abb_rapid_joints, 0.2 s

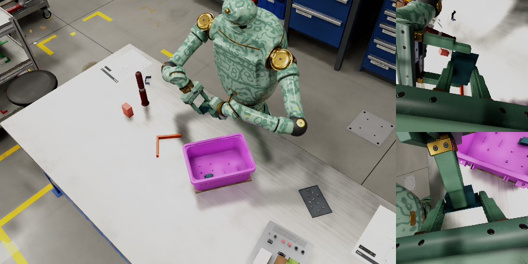R joints 67 10 -46 100 128 -127 -150, 426 41 235, -25 52 -82, 97 9 -23, 62. L joints 60 48 -51 120 122 -68 87, 424 57 239, -3 -86 -52, -24 51 -83, 30. Torso joints 277. Base. Camera 1294 934 1521, -43 -48 -76, -69 72 -6
T_ROB_R: MoveAbsJ [67.2,9.9,-45.7,99.7,128.5,-126.8,-149.8], vmax, fine, tool0;
T_ROB_R: g_MoveTo 62.3;
T_ROB_L: MoveAbsJ [60.2,48.3,-50.8,119.9,122.4,-68.5,87.1], vmax, fine, tool0;
T_ROB_L: g_MoveTo 29.7;
Set_torso [277.5];
Set_base [0.0,0.0,0.0];

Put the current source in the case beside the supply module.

T_ROB_R: MoveAbsJ [67.2,9.9,-45.7,99.8,128.5,-126.7,-149.7], vmax, fine, tool0;
T_ROB_R: g_MoveTo 77.3;
T_ROB_L: MoveAbsJ [60.0,48.3,-50.7,119.8,122.3,-68.3,86.9], vmax, fine, tool0;
T_ROB_L: g_MoveTo 19.4;
